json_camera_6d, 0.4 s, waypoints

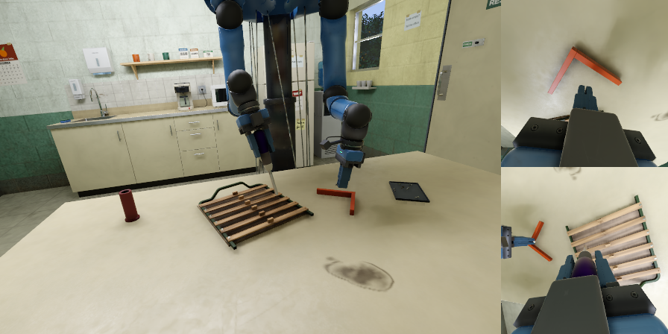R 43 -49 738, 34 94 5, -91 34 -24, 39. L 306 56 791, -7 94 33, -1 33 -94, 2. Base. Camera 412, -8 -94 -33
{"right": {"position": [0.043, -0.049, 0.738], "rotation": [0.246, -0.040, -0.968, -0.907, 0.341, -0.245], "gripper": 0.039}, "left": {"position": [0.306, 0.056, 0.791], "rotation": [0.997, 0.073, 0.012, -0.012, 0.330, -0.944], "gripper": 0.002}, "base": [0.000, 0.000, 0.000]}

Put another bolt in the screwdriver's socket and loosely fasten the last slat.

{"right": {"position": [0.103, -0.047, 0.749], "rotation": [0.210, -0.129, -0.969, -0.760, 0.602, -0.245], "gripper": 0.028}, "left": {"position": [0.307, 0.056, 0.792], "rotation": [0.997, 0.073, 0.013, -0.012, 0.330, -0.944], "gripper": 0.000}, "base": [0.000, 0.000, 0.000]}
